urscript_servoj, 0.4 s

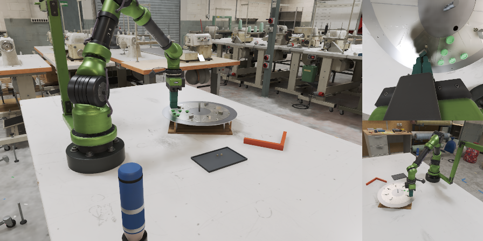R joints -43 31 -23 104 0 57 17, 381 178 67, 0 0 -100, -33 -94 0, 6. Camera -172 -743 401, 51 79 -35, 84 -54 1
servoj([-0.7553, 0.5337, -0.4021, 1.8137, 0.0054, 0.9894, 0.2921])
rq_move(238)

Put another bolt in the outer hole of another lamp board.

servoj([-0.7506, 0.5381, -0.3996, 1.8132, 0.0095, 0.9855, 0.2885])
rq_move(255)
